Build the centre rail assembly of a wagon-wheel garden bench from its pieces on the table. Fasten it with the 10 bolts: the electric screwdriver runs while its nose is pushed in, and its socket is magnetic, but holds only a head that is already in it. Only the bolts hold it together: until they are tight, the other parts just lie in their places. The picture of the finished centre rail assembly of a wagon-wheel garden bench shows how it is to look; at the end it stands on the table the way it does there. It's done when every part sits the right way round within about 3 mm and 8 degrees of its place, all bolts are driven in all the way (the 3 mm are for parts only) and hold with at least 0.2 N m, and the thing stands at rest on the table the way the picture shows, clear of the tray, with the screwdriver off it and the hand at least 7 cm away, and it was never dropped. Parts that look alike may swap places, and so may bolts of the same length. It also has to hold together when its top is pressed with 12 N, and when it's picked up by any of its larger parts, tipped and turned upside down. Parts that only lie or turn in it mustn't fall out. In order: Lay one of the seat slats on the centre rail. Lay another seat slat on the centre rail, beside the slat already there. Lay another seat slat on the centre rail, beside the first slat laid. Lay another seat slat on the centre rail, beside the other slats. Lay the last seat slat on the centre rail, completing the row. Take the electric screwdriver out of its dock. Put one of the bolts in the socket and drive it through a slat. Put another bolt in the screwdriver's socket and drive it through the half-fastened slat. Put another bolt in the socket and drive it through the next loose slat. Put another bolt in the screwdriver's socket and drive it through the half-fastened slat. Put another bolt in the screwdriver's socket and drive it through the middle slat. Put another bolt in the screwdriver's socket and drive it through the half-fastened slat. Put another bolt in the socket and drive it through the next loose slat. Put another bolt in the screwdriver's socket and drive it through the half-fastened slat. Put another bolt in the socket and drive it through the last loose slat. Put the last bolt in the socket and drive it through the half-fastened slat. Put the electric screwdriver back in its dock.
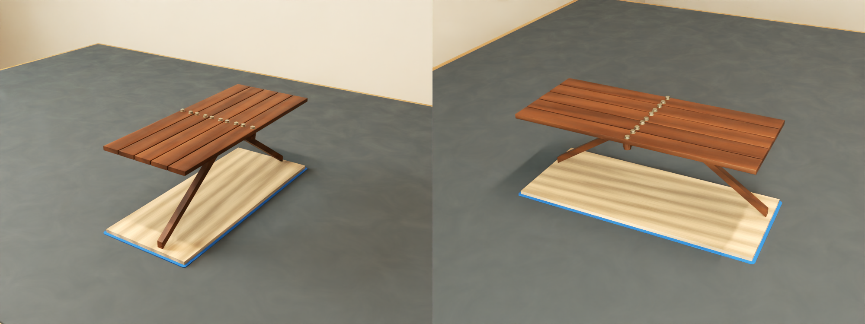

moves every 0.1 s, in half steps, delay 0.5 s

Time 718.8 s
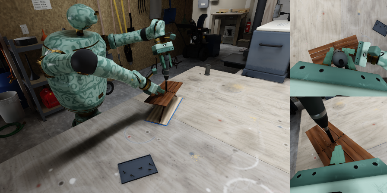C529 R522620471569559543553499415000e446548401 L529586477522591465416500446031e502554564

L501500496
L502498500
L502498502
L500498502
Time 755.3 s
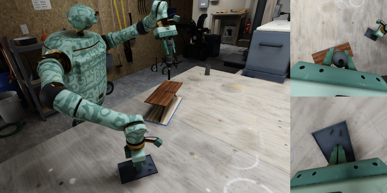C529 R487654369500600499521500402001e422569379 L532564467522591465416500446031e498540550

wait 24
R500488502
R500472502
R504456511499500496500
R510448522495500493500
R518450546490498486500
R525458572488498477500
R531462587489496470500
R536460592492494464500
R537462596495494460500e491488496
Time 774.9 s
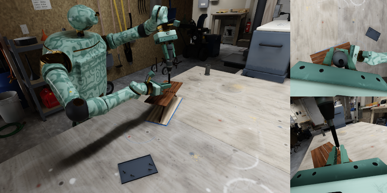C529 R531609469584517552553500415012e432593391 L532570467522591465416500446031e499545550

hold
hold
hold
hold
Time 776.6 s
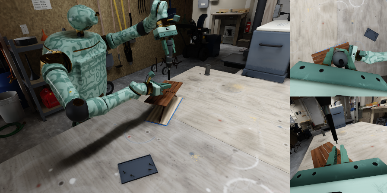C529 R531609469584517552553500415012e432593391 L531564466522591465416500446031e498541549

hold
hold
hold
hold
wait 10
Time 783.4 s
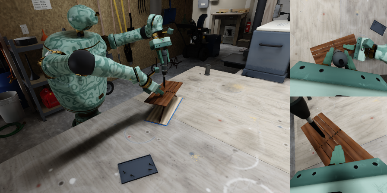C529 R520620467561569538553499415000e444548399 L526580479522591465416500446031e502551566

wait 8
L498498502
L496504499
L496512499
L496514499
L496514499
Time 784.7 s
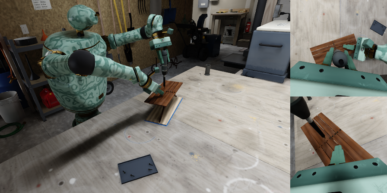C529 R520620467561569538553499415000e444548399 L526580479522591465416500446031e502551566

L496510499
L498506502
L500502500
L500500498
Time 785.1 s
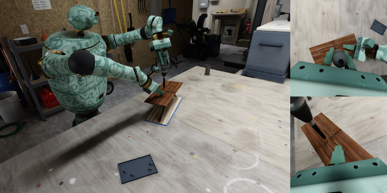C529 R520620467561569538553499415000e444548399 L526582479522591465416500446031e502552566

L498500502
L497500506
L495500503
L494500497
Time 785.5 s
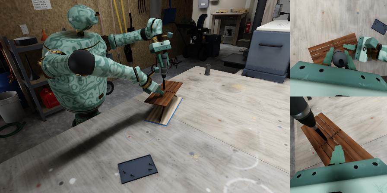C529 R520620467561569538553499415000e444548399 L526584479522591465416500446031e502553567

L498500498
L502500500
L501500504
L495500503
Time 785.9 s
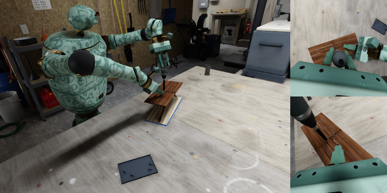C529 R520620467561569538553499415000e444548399 L526585479522591465416500446031e502554567

L496498499
L501498496
hold
L498498502
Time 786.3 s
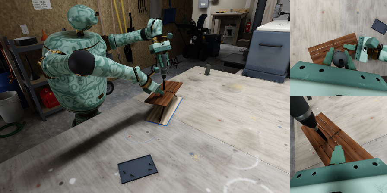C529 R520620467561569538553499415000e444548399 L526585479522591465416500446031e502554567

hold
L498498502
hold
hold
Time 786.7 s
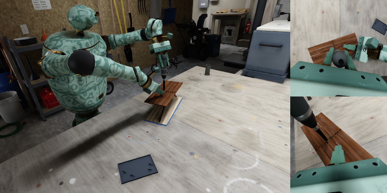C529 R520621467561569538553499415000e444548399 L526585479522591465416500446031e502554567

L498498502
hold
hold
hold
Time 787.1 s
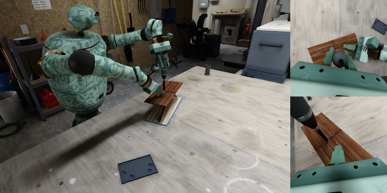C529 R520620467561569538553499415000e444548399 L526586479522591465416500446031e502554567

Le495482503
hold
R498498502
hold
hold
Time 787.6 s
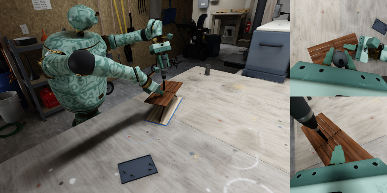C529 R520620467561569538553499415000e444548399 L526586479522591465416500446031e502554567

hold
hold
hold
hold
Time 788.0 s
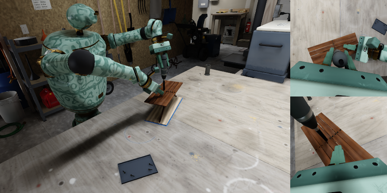C529 R520620467562569538553499415000e444548399 L525586479523591465416500446031e502552567

hold
hold
hold
hold
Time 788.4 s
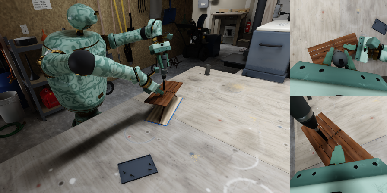C529 R520621467561569538553499415000e444548399 L526586479522591465416500446031e502552567

hold
hold
hold
hold
hold
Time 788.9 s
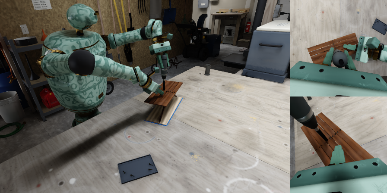C529 R520621467561569538553499415000e444548399 L526586479522591465416500446031e502552567

hold
hold
hold
hold
hold
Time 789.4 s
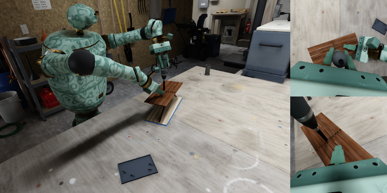C529 R520621467561569538553499415000e444548399 L526586479522591465416500446031e502552567

L498498500
L500500500
L500500498
L500500502
L499500504
L497500506
L495500503
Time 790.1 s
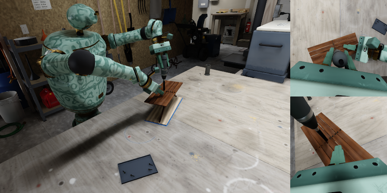C529 R520621467561569538553499415000e444548399 L526586479522591465416500446031e502552567

L494500501
L496500497
L499498496
L501498496
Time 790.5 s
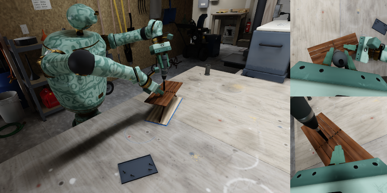C529 R520620467561569538553499415000e444548399 L526586479522591465416500446031e502553568

L502498500
L502498502
L499498504
L498498502
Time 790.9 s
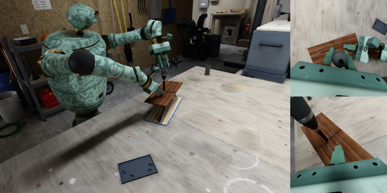C529 R520621467561569538553499415000e444548399 L525586479523591465416501446031e502553568

hold
hold
hold
L498498502
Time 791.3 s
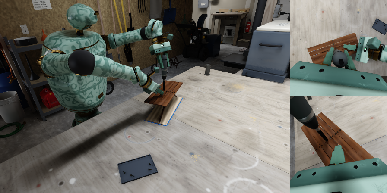C529 R520621467561569538553499415000e444548399 L526586479522591465416500446031e502552567

hold
hold
hold
hold
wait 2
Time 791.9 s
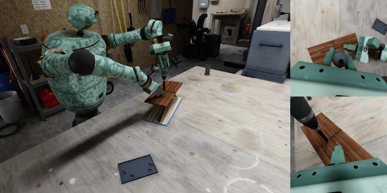C529 R520621467561569538553499415000e444548399 L526586479522591465416500446031e502553567

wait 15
L498500502
L498502502
L498504500
L500506500
L500508500
hold
hold
hold
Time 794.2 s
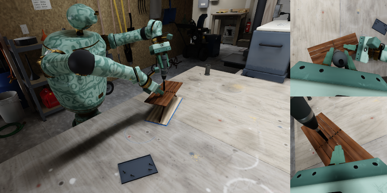C529 R520620467562569538553499415000e444548399 L526586479523591465416500446031e502553568

L498506500
hold
L498508500
hold
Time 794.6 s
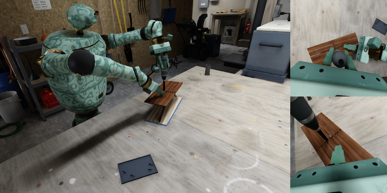C529 R520620467562569538553499415000e444548399 L526587479523591465416500446031e502553568

hold
hold
L500506502
hold
